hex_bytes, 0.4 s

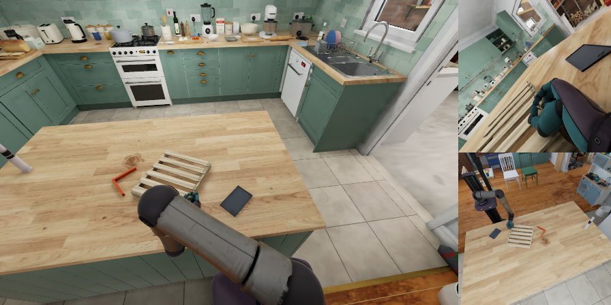R -201 754 467, -45 12 89, 89 -3 45, 0, tips 18 38 106, 19 52 108, 6 43 70, -10 41 62, -21 39 56. Base. Camera 807, 0 71 71, 100 0 0

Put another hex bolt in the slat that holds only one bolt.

81580F7CC800800800FF8800800800800800800800800800800800800800800800800800800
